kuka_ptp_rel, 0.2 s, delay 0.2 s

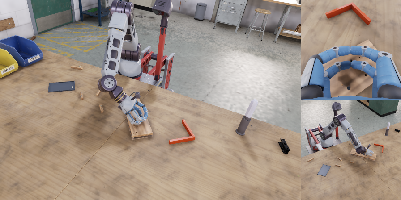R joints -18 35 101 62 58 -35, 821 357 48, -15 74 -65, 98 20 0, 0, tips 18 -7 130, 18 5 130, -18 7 131, -18 -7 131. Torso joints 208. Base. Camera 1561 660 764, -75 -29 -59, -42 90 9

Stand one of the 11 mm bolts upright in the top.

PTP_REL {A1 -2.02, A2 1.03, A3 -5.58, A4 -10.61, A5 2.63, A6 3.43}
